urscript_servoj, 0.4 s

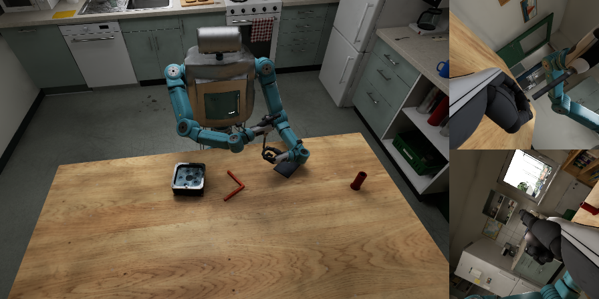R joints 69 -4 -57 65 141 -59 22, 409 193 1116, -85 44 29, 44 90 -6, 0, tips 66 95 79, 21 31 68, 5 32 59. L joints 30 14 7 66 111 -100 6, 455 164 907, -57 -79 21, -81 58 -3, 0, tips 18 -41 106, 19 -54 107, 7 -45 63. Torso joints 252. Base. Camera 1310 -114 1902, -66 7 -75, 13 99 -3
servoj([1.1979, -0.0661, -0.9952, 1.1411, 2.4573, -1.0359, 0.3911]) # right
rq_move(255) # right
set_thumb([0.066, 0.095, 0.079]) # right
set_index([0.021, 0.031, 0.068]) # right
set_middle([0.005, 0.032, 0.059]) # right
servoj([0.5257, 0.2413, 0.1169, 1.1602, 1.9371, -1.7413, 0.1077]) # left
rq_move(255) # left
set_thumb([0.018, -0.041, 0.106]) # left
set_index([0.019, -0.054, 0.107]) # left
set_middle([0.007, -0.045, 0.063]) # left
set_torso([0.252])
set_base([0.000, 0.000, 0.0000])

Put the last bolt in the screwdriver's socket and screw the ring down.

servoj([1.2003, -0.0652, -0.9961, 1.1425, 2.4558, -1.0354, 0.3916]) # right
set_thumb([0.064, 0.096, 0.080]) # right
set_index([0.022, 0.032, 0.064]) # right
set_middle([0.006, 0.035, 0.057]) # right
servoj([0.5488, 0.2485, 0.1009, 1.1709, 1.9314, -1.7573, 0.1236]) # left
set_thumb([0.021, -0.057, 0.095]) # left
set_index([0.022, -0.039, 0.097]) # left
set_base([0.000, 0.000, -0.0002])
